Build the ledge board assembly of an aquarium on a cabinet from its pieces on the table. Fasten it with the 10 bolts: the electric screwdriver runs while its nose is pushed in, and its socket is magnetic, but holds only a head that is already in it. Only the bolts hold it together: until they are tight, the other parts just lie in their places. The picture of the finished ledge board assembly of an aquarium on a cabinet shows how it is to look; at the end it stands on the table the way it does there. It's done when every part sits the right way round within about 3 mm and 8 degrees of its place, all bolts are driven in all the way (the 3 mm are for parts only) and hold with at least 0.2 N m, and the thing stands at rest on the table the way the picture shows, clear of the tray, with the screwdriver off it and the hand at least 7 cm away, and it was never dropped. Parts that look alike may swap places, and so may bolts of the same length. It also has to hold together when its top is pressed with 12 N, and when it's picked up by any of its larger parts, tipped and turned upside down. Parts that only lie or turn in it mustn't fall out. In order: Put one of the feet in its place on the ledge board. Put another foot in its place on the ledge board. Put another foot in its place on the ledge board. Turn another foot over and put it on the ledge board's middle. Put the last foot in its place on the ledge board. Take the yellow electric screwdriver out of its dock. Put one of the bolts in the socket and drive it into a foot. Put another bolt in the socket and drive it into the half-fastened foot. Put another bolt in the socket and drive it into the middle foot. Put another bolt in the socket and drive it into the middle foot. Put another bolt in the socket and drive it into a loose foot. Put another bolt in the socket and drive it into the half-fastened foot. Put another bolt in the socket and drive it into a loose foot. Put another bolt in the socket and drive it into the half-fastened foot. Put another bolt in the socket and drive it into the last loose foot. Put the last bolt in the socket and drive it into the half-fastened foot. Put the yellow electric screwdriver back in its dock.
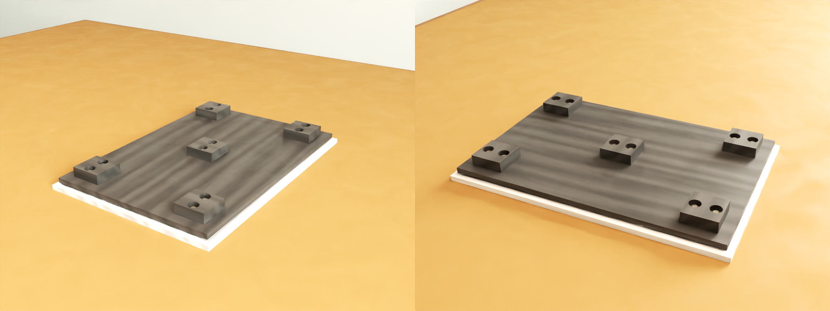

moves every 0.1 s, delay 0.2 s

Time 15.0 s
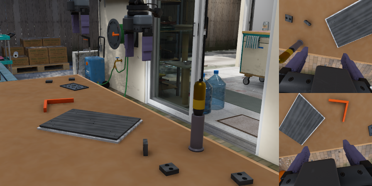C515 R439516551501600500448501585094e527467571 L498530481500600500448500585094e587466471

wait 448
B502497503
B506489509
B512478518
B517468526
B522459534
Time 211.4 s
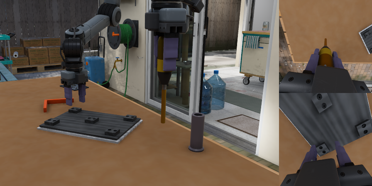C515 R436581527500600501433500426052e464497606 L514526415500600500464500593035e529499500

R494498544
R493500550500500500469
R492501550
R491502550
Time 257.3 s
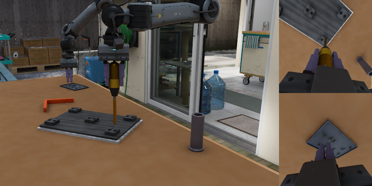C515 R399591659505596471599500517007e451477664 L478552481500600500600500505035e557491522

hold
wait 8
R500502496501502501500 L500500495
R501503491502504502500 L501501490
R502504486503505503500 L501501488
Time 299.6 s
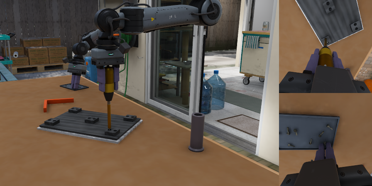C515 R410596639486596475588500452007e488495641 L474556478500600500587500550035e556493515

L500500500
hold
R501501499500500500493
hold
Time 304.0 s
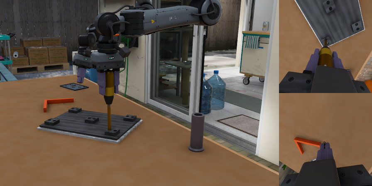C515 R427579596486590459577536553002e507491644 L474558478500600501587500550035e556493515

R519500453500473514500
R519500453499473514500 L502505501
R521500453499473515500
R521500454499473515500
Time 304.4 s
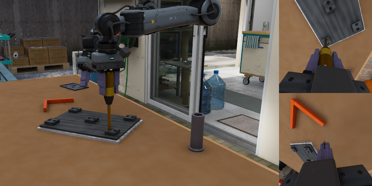C515 R436579575487587452539549578002e508490643 L474558478500600500587500550035e556493515

R520501455499473515500 L502505501
R520501454499473515500
R522500452499473516500 L501505501
R522498452499474516500
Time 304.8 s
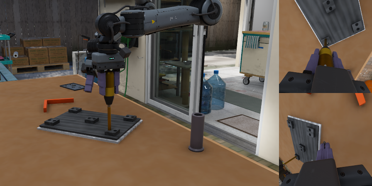C515 R445579554488584446492553584002e505492642 L474559478500600500586500550035e557493515

R521498453499475517500 L502506501
R520497454499475518500
R522497453499475518500 L502506500
R521497454499475518500
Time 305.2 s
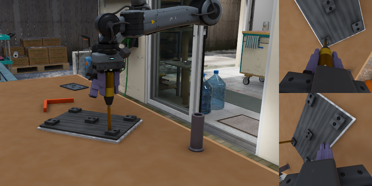C515 R454578532489580441447546571002e499495636 L474559478500600500586500550035e557493515

R519497455499476518500
R518497455498476518500 L502506501
R519497454498475519500
R517504460499477518500
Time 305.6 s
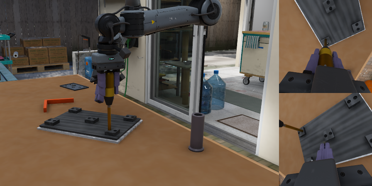C515 R463577511491576435414527543002e491498626 L474559478500600500587500550035e556493515

R513517472499478518500
R508524485499483514500
R503524496499492507500 L501506501
R501519501
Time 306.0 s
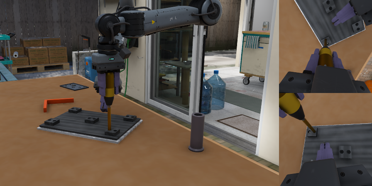C515 R468583497493573432401502513002e483500614 L474559478500600500586500550035e557493515

R500513501 L502506501
R500508501
R501504501
R501503501
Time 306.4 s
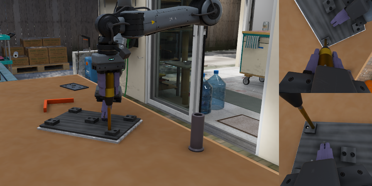C515 R468590497493572431401501511002e482499610 L474559478500600500586500550035e556493515

hold
R501502500500499500500
R500503500
R500504500
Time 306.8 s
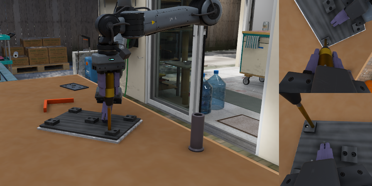C515 R469591497493572431401501511002e482499610 L474559478500600500586500551035e556493515

R500503501
hold
R500503502
hold
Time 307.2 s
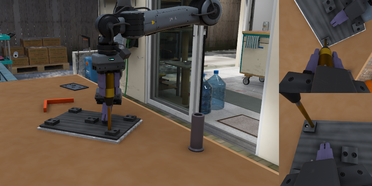C515 R469591497494572431401501510002e482499609 L474559478500600500587500550035e556493515

hold
hold
hold
hold
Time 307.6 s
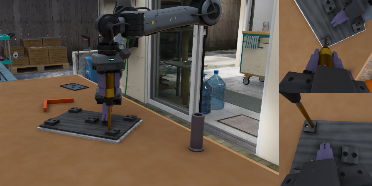C515 R469591497494572431401501510002e481499609 L474559478500600500587500550035e556493515

hold
hold
hold
hold
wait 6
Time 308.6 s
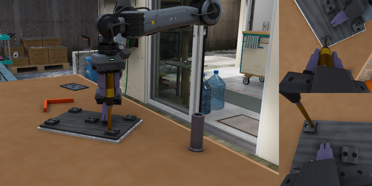C515 R469591497494572431401501510002e481499609 L474559478500600500587500550035e556493515

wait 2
L501502501
L500498501
L500494500
L501491500
L501485501
L500481501
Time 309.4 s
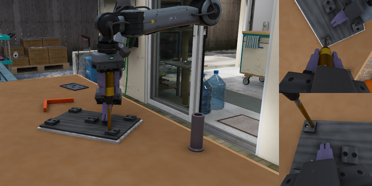C515 R469591497494572430401501510002e481499609 L474558478500600500587500550035e557493515

R500498501 L500473501
R500492501500500500500 L500463501
R500486501495500500500 L501460508500504500500
R500483503491500501500 L501463516500509500500
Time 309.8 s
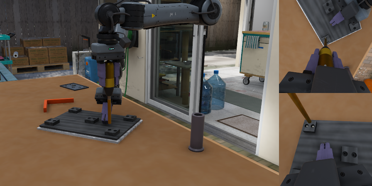C515 R469590497494572431401501510002e482499610 L474547478500600500586500550035e556493518

R501483505488500501500 L503476524500513500500
R501484505485500501500 L504490529501515500500
R500486504486500501500 L505499530501515500500
R500487503487500501500 L504501528500515500500
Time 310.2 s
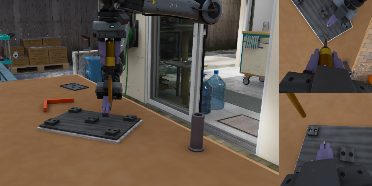C515 R469583498493561421401501510002e483500618 L475534486500600500593500536035e560491519

R500489501490500501500 L504500522500512500500
R500493502493501501500 L502499515500508500500
R500496502 L501499508
L500500502501501500500
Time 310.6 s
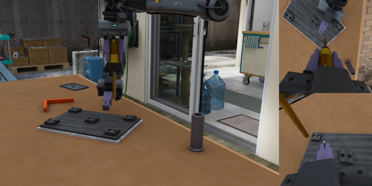C515 R469577499492546412401501510002e483499622 L477534498500600500599500517035e566489515

R500500499
L500499500
hold
hold
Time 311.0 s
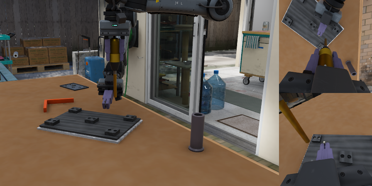C515 R469577500491545411401501511002e483499622 L478534499500600501599500515035e566489516

hold
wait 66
L499499500
L497499500500497500500
L494500500500493500500
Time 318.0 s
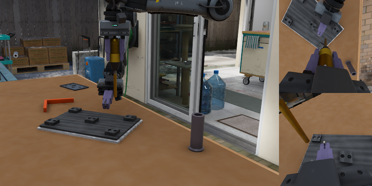C515 R469577500491545411401501511002e483499622 L477534499500600501599500515035e566489516

L491501500500490500500
L490501501500488500500
L489501501500488500500
L489502501500488500500
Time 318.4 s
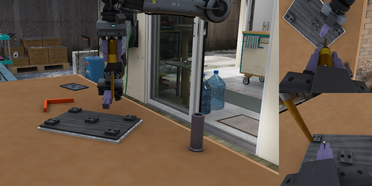C515 R469577500491545411401501511002e484499622 L474535499500600501596500529035e563491514

L489501501500488500500
L491501501500489500500
L494504501500493500500
L497506500500497500500
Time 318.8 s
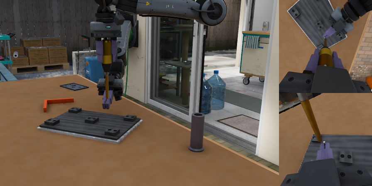C515 R469577500491545411401501511002e484499622 L469536500500600500588500547035e559493511

R500499500 L500504500
L501502501
hold
L499500501
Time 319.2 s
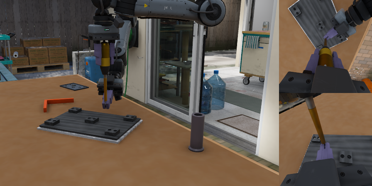C515 R469577500491545411401501511002e483499622 L469538500500600500587500548035e558493510

L498500500
L497500499
L498500498
L500500497
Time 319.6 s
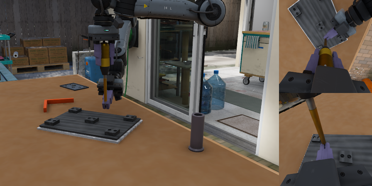C515 R469577500491545411401501511002e483499622 L468538500500600501588500548035e558493510

L502500498
L503500499500501500500
L502500500500503500500
L501500502
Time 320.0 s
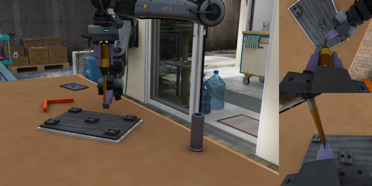C515 R469576500491545411401501511002e483499622 L469539499500600501588500548035e558493510

L499500502
L498500500500498499500
L498500500500497500500
L500500499500497500500
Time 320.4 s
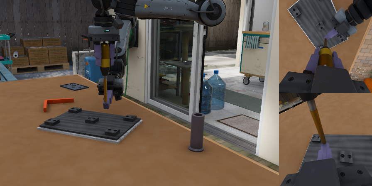C515 R469577500491545411401501511000e483499622 L468539499500600500588500547035e558493509

L500500499500497500500
L500500500500497500500
L500499500500498500500
L500499500
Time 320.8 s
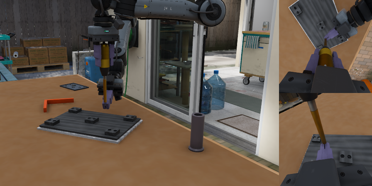C515 R469577500491545411401501511002e483499622 L468539499500600500586500552035e558493509

R500500500
hold
hold
hold
hold
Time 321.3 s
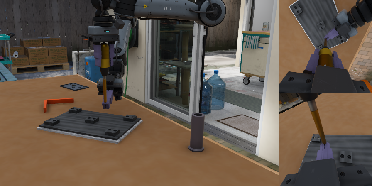C515 R469577500491545411401501511002e483499622 L468539499500600500586500552035e558493509

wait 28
R500500500500500500514
R500500500500500500512
hold
hold
hold
L500499499
R500500502
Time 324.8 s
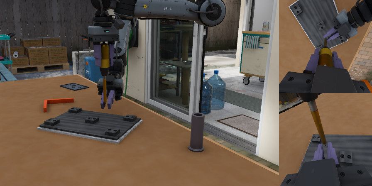C515 R469577500491545411401501511014e483499622 L468539499500600500586500552035e558493509

R500498510502500500500e497499511
R497497520506502499495 L499500499
R486498532512506499500 L497502494500501500500
R476500539518509498500 L492505492
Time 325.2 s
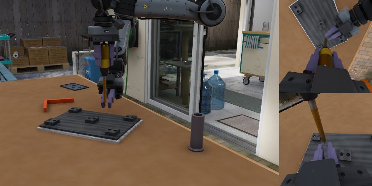C515 R468576504490549413401501512007e483499627 L468539499500600500586500552035e558493509

R468503541523511497500 L484511505500502500500
R462505542526513497500 L477516520500504500500
R460504543526513497500 L474517526500504500500
R460504543524513497500 L476515526500503500500
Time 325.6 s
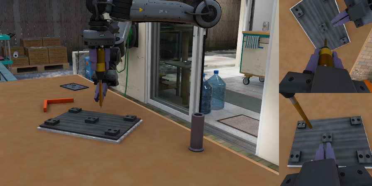C515 R455577523480575437404498528007e484496638 L462544501500600500587500548035e552496507

R459503542522514497500 L484514518500502500500
R461503540521514496500 L493512509
R462503539520514496500 L498506503
R461503539518513496500
